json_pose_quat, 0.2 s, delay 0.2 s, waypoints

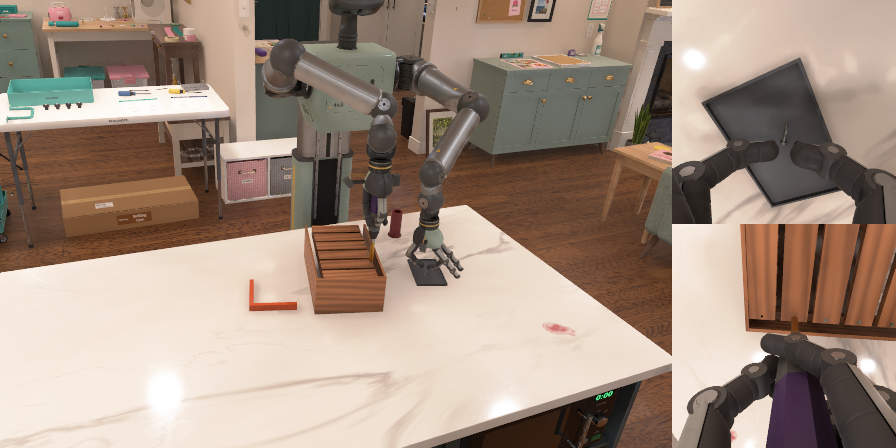R 619 -136 1013, 5 0 -100, -99 12 -5, 23, tips 0 -10 144, 23 -9 141, 0 31 146, -23 -9 141. L 568 82 789, 4 5 -100, -72 -70 -6, 8, tips 0 14 128, 23 -102 129, 0 -12 130, -23 -102 129. Base. Camera 1864 -816 1729, -81 36 -46, 38 92 5
{"right": {"position": [0.619, -0.136, 1.013], "rotation": [0.019, -0.662, 0.749, -0.015], "gripper": 0.023, "thumb": [0.000, -0.010, 0.144], "index": [0.023, -0.009, 0.141], "middle": [0.000, 0.031, 0.146], "ring": [-0.023, -0.009, 0.141]}, "left": {"position": [0.568, 0.082, 0.789], "rotation": [0.029, -0.921, 0.389, -0.008], "gripper": 0.008, "thumb": [0.000, 0.014, 0.128], "index": [0.023, -0.102, 0.129], "middle": [0.000, -0.012, 0.130], "ring": [-0.023, -0.102, 0.129]}, "base": [0.000, 0.000, 0.000]}

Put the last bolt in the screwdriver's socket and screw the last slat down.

{"right": {"position": [0.619, -0.135, 1.038], "gripper": 0.008, "thumb": [0.000, 0.014, 0.129], "middle": [0.000, -0.004, 0.132]}, "left": {"position": [0.567, 0.083, 0.790], "rotation": [0.027, -0.921, 0.388, -0.009], "gripper": 0.009, "thumb": [0.000, 0.015, 0.128], "index": [0.023, -0.102, 0.130], "ring": [-0.023, -0.102, 0.130]}}
